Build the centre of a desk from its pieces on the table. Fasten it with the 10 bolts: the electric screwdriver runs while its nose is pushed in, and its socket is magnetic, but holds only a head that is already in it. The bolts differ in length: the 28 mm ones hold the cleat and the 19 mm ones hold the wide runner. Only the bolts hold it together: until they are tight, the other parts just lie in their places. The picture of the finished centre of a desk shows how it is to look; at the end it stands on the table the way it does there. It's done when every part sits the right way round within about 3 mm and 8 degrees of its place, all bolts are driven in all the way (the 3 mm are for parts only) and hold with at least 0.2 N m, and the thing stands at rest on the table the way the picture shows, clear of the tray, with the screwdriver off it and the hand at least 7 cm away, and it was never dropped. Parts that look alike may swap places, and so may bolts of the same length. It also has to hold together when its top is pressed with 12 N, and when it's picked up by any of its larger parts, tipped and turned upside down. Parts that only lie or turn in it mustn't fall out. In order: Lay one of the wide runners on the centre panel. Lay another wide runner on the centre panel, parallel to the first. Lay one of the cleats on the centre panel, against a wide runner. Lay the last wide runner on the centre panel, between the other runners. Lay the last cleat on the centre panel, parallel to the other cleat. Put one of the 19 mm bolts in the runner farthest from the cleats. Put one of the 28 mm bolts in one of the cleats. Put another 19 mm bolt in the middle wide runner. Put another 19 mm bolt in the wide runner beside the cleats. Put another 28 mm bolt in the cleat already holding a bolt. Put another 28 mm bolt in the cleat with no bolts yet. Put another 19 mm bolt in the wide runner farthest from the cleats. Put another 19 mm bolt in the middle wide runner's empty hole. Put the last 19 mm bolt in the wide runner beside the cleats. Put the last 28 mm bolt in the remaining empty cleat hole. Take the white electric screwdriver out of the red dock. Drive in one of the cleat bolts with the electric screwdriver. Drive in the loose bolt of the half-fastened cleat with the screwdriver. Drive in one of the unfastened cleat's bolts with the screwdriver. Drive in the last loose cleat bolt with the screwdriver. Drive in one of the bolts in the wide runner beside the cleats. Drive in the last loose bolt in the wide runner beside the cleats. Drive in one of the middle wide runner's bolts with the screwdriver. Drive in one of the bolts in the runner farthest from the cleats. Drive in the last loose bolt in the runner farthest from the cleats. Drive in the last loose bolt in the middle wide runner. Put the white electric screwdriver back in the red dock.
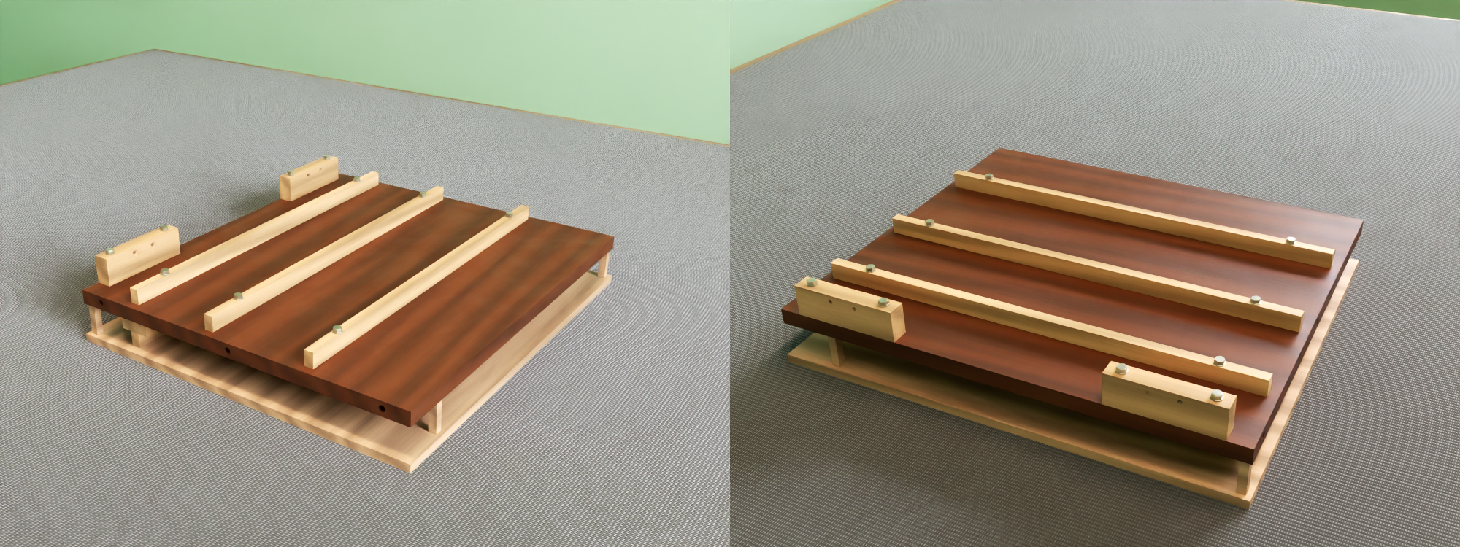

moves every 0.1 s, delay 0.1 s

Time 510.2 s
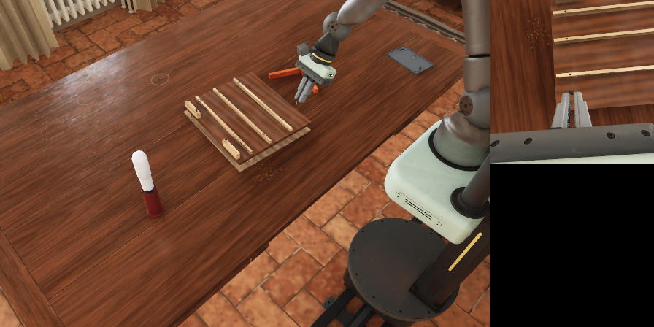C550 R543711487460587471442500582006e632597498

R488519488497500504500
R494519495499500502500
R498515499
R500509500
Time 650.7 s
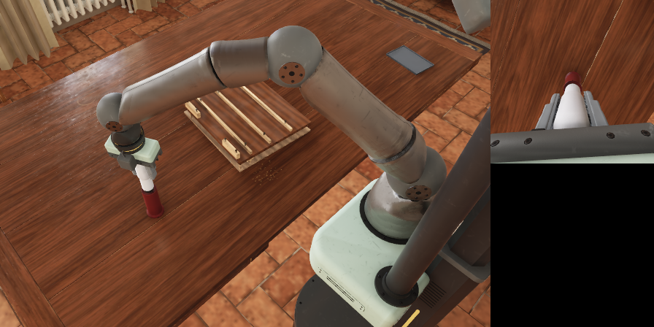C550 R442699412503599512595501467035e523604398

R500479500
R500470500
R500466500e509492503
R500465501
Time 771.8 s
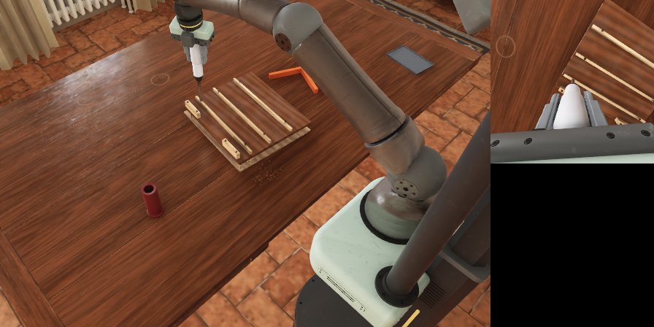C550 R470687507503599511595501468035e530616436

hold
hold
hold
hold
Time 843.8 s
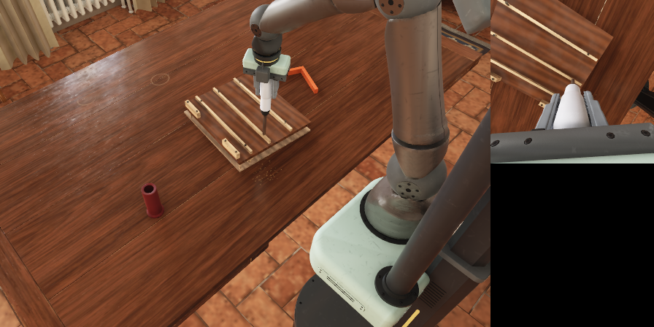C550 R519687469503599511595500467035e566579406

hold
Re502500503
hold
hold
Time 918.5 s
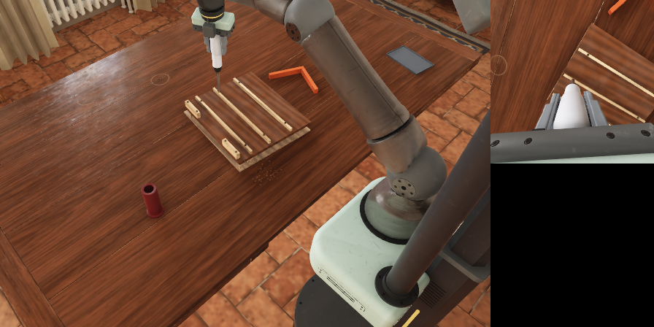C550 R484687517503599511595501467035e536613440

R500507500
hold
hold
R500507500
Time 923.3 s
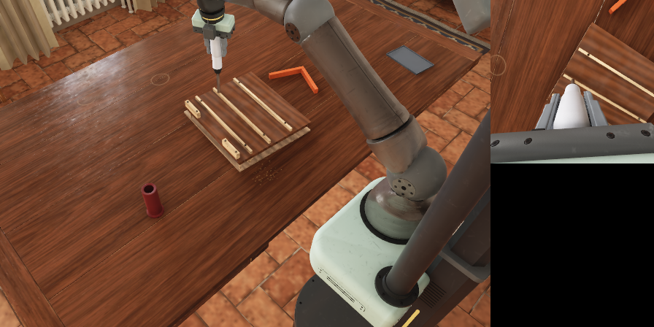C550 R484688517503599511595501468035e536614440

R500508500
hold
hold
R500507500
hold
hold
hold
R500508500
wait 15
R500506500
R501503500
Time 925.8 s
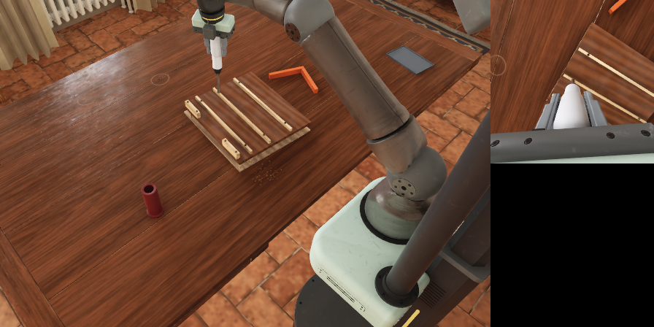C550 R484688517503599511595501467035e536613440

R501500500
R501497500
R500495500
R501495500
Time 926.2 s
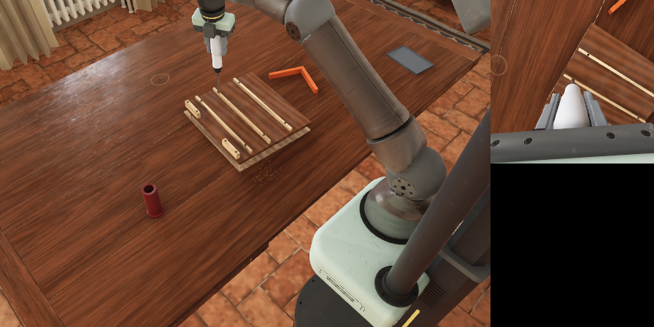C550 R484687517503599511595501467035e536613440

R501494499
hold
hold
R500499500
hold
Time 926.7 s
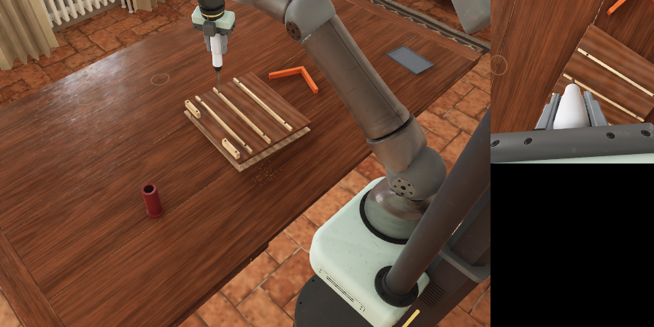C550 R485686517503599511595501467035e536613440

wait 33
R499497499
R498495499
R494492495
R487490489
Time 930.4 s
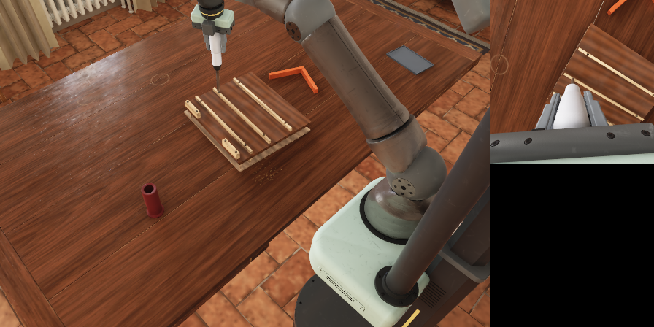C550 R484685517503599511595501467035e536613440

R479489485
R475493483
R478497485
R484498488
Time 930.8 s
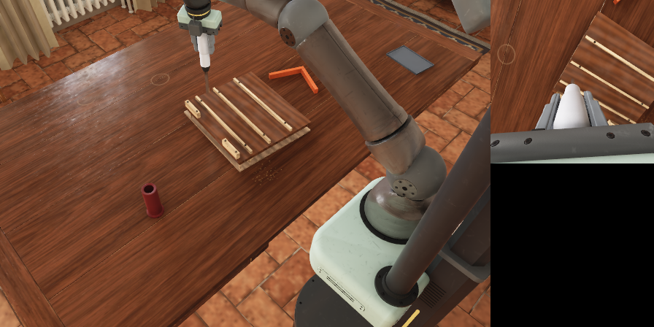C550 R473681510503599511595500467035e532614436

R491499493
R495500496
hold
hold
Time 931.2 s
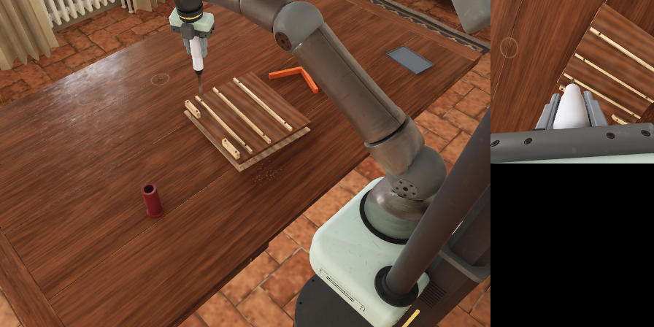C550 R471682508503599511595500467035e530615436

R500499500
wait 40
R500502500
R499506500
R498508500
R498507500
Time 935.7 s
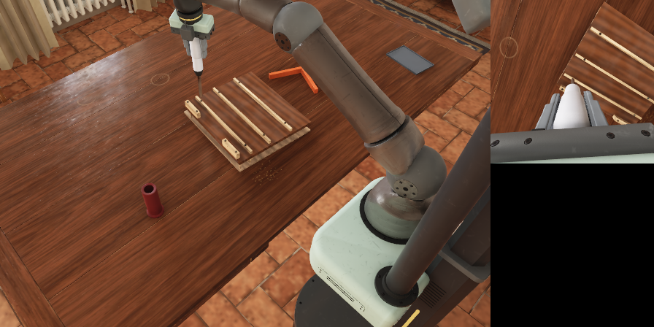C550 R470684508503599511595501467035e530616436

R499504500
R500503500
hold
R500500499
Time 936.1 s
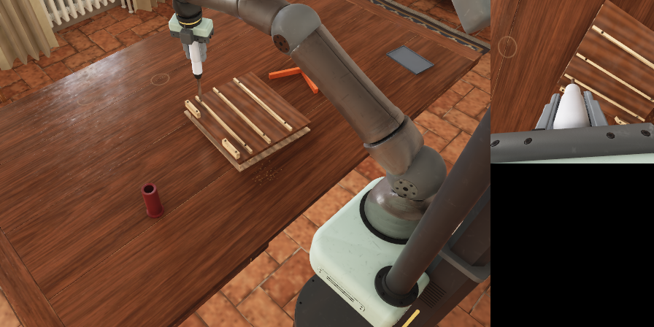C550 R470686508503599511595501467035e529617436

hold
R499499500
hold
hold
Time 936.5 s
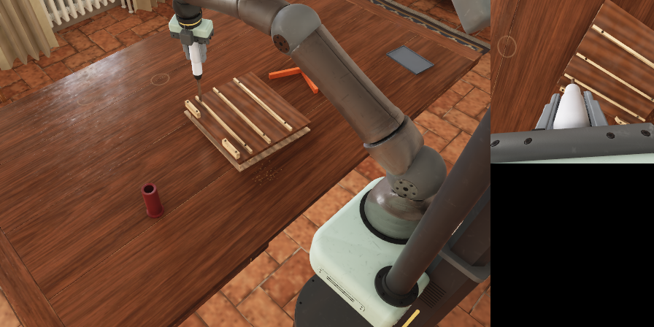C550 R470686508503599511595501467035e529617436

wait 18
R501499499
R502500499
R502500499
R501499499
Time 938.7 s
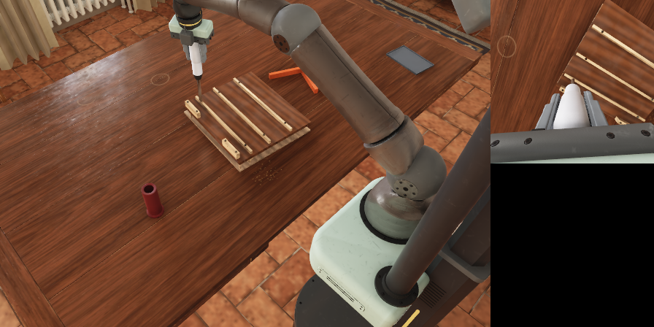C550 R470687507503599511595501467035e530616436

hold
hold
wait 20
R500501500
R500504500
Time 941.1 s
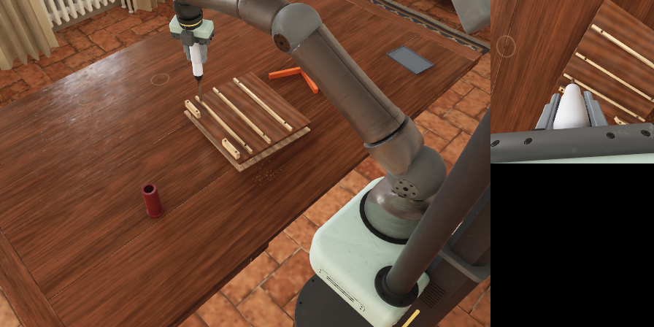C550 R470686507503599511595501467035e530616436

R500505500
R500507499
R500508500
R500506500
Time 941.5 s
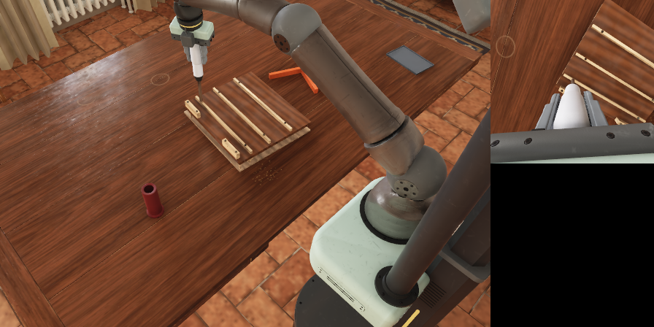C550 R470688507503599511595501467035e529616436

R500507500
hold
R500506500
R500507500
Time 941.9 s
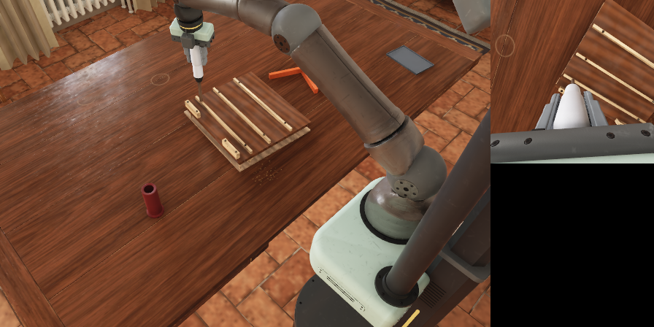C550 R470688507503599512595501469035e529616436

hold
R500507500
hold
R500508500
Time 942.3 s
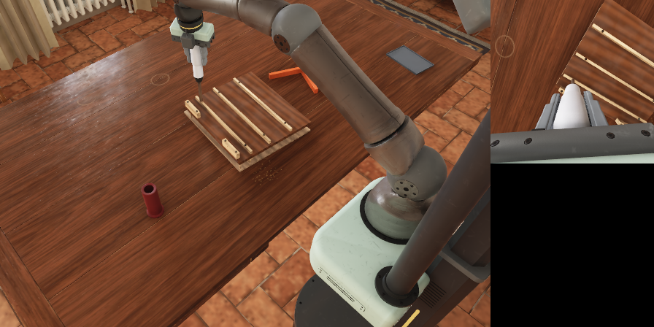C550 R470688507503599511595501468035e529616436

hold
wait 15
R500506500
R500503500
R500499500
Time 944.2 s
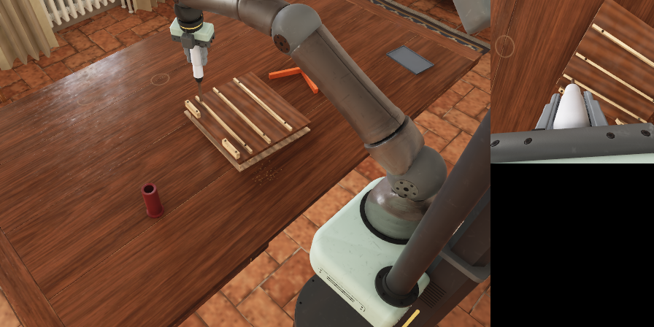C550 R470688507503599511595501467035e529616436

R501496500
R501495500
R501494500
R500493499
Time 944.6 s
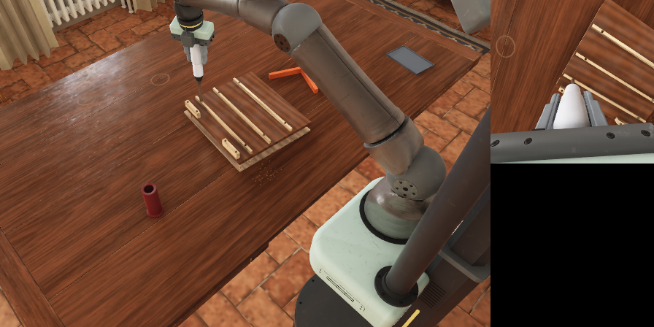C550 R470687507503599511595501468035e530616436

hold
hold
hold
hold
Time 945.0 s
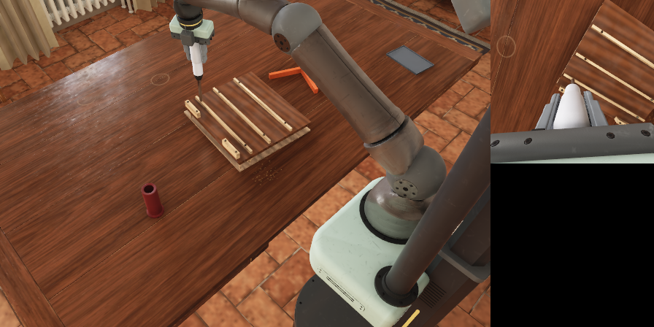C550 R470686507503599511595501467035e530616436

hold
hold
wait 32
R500498500
R500496498
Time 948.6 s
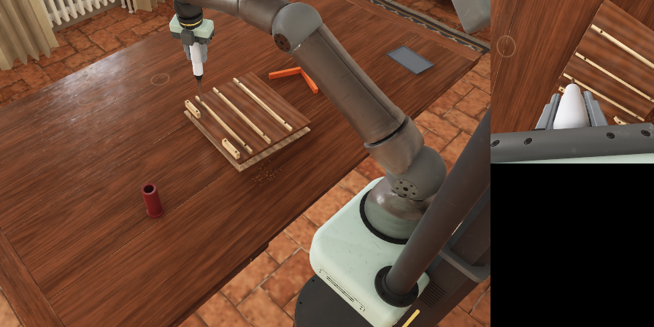C550 R470686507503599511595501467035e530616436

R499492495500498500500
R497485489500496500500
R494480482500494500500
R492476473500492500500
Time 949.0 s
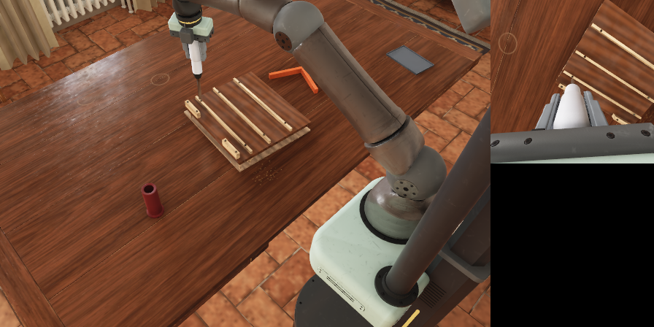C550 R470682505503599511595501470035e530614434

R490476465500489500500
R489479458499487500500
R488485455499487500500
R487491454499486500500
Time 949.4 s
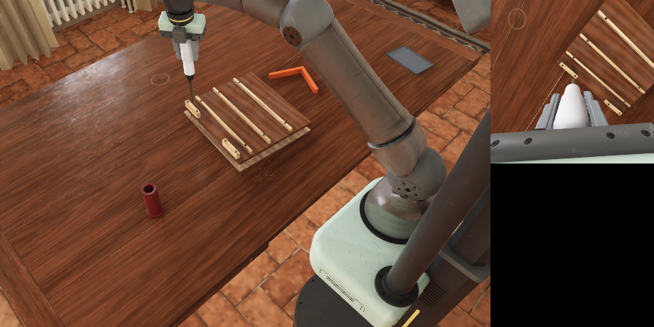C550 R464672487501599511599501489035e533603422

R486494453500485500500
R486495453500485500500
R486494453500485500500
R486495453499485500500
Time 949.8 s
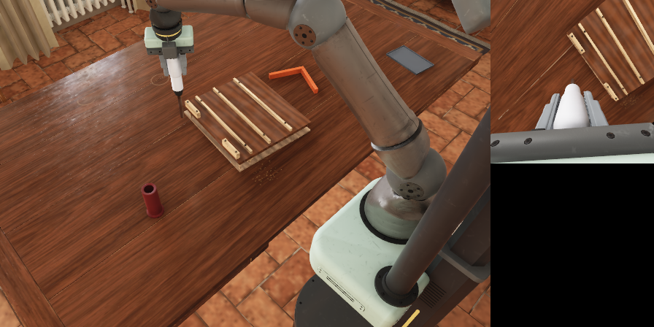C550 R459670469498599511600501509035e535598415

R486495453500485500500
R487494451500485500500
R487493450500485500500
R486493451500485500500
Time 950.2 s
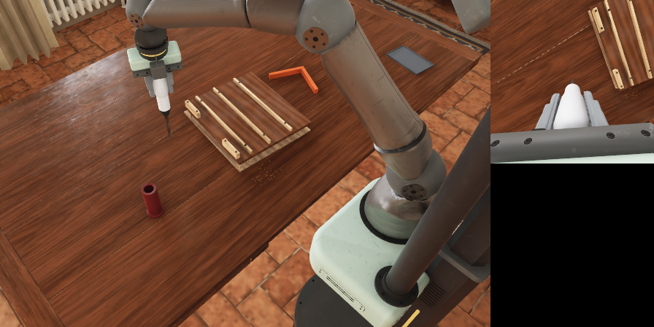C550 R452668448496599510595501532035e536594407

R486494452500486500500
R486496452500486500500
R488501456500486500500
R489509462500488501500
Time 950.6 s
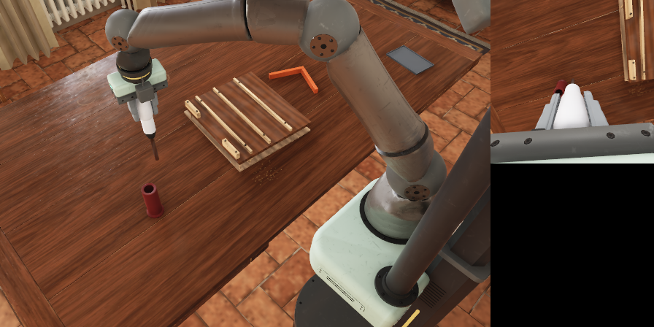C550 R445666423493599509584500555035e535593398

R491516471500491501500
R494522479500494500500
R497527488500496500500
R499529495
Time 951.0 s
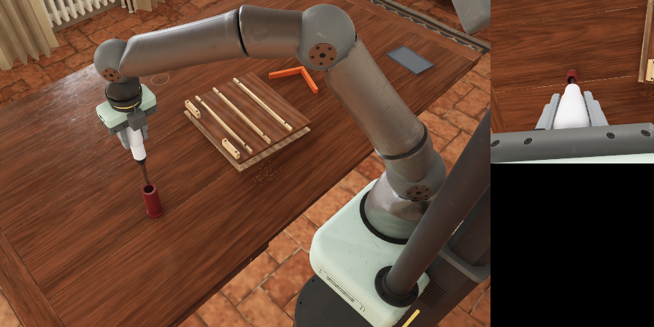C550 R441673412492599509577501564035e533594396

R499529499
R500526500
R501521500
R500515500
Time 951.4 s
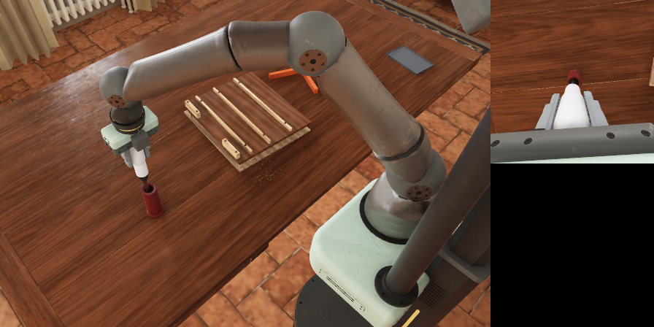C550 R441686411491599509575501566035e530597396

R499509500
R500504500
R501501500
hold
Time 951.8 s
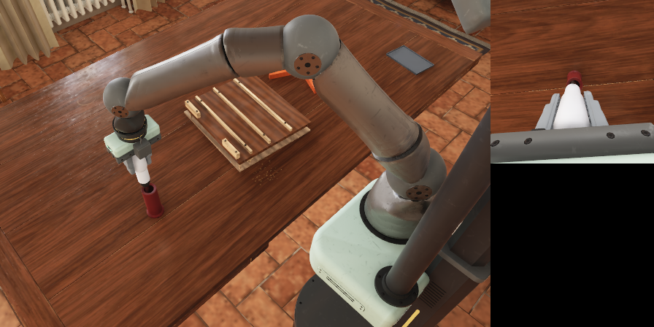C550 R441691411491599509576501566035e529598396

hold
R500499500501500500500
hold
R500499500
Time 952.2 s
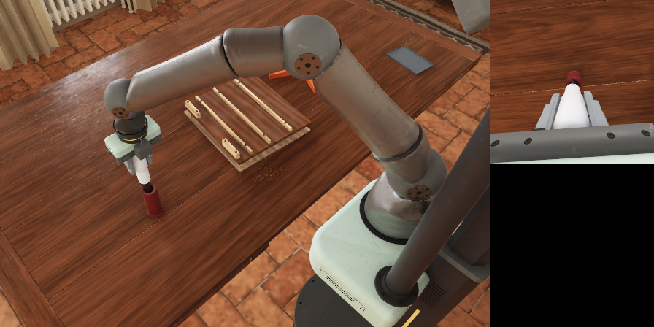C550 R441692411491599509576500566035e529598396

hold
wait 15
R501501500
R502505501
R502507501
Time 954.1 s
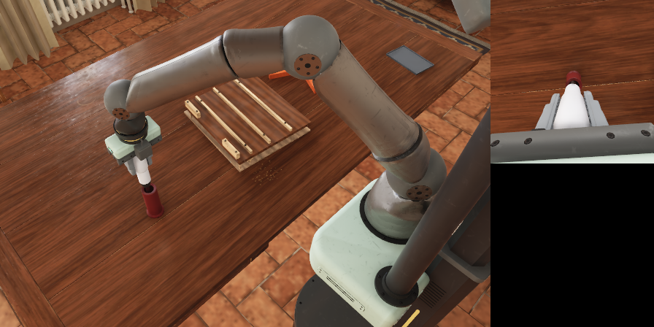C550 R441692411491599509576500566035e528598396

R501507500
R500506500
R500505501
R501505501
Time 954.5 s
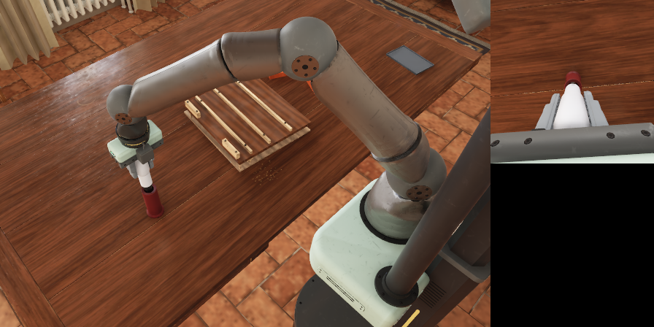C550 R441696411492599509576500566035e527599396

R501505500
R501504500
R500504500
R499503500
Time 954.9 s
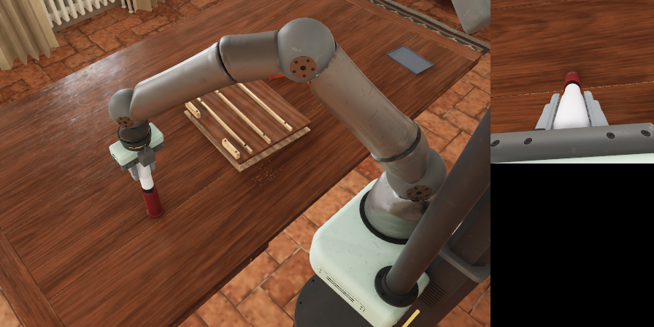C550 R442698412492599509576500566035e527600396

R499502500
hold
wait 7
R499501501500500500530
hold
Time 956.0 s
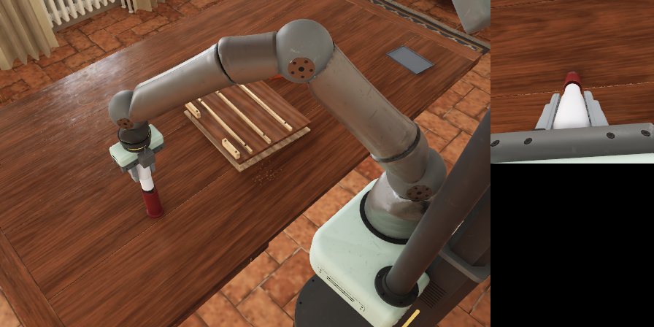C550 R441699411492599509576500566035e526600396

hold
hold
R501499499
R501493500
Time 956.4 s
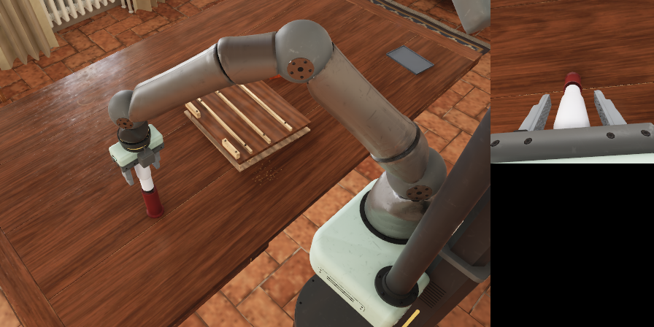C550 R441699412492599509576500566065e526601396

R501485500
R501477500
R500471500
R500467500500500500500
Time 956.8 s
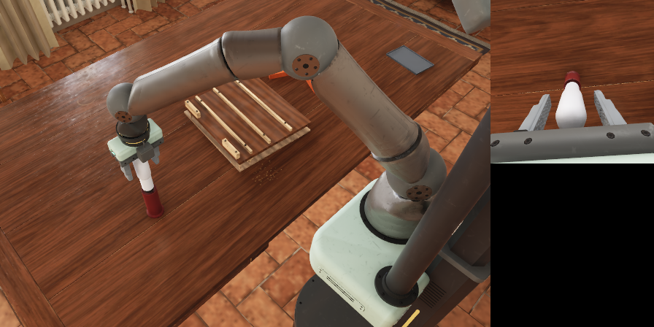C550 R442693412492599509575500566065e528598396

R500465501
R502467500
R501471499
R501479499
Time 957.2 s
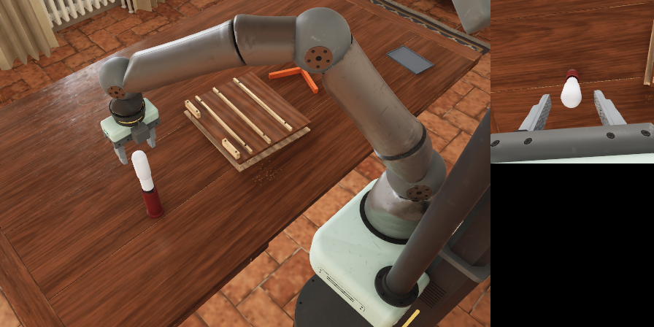C550 R442678412491599509576501566065e533595396

R500487500
R500494500
hold
hold
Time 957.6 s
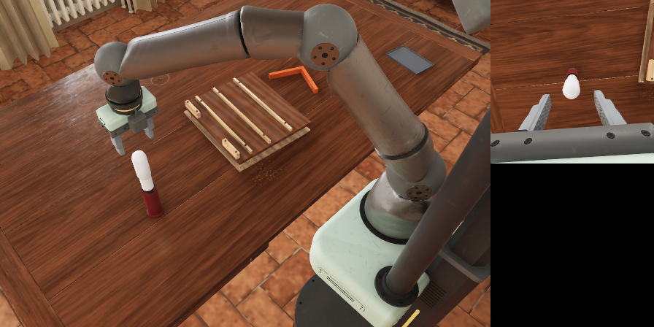C550 R442671412492599509575500566065e534594395

hold
hold
hold
hold
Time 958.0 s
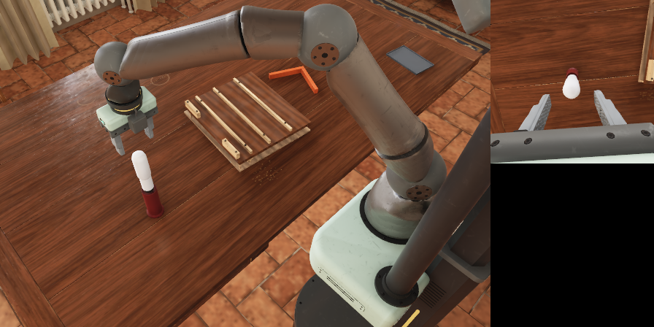C550 R442672411492599509575500566065e534594395

hold
hold
hold
hold
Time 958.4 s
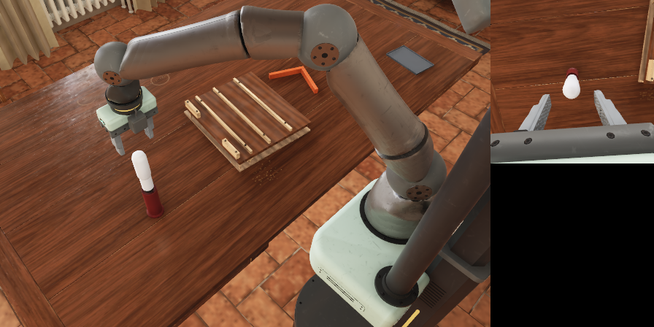C550 R442672411492599509575500566065e534594395

done
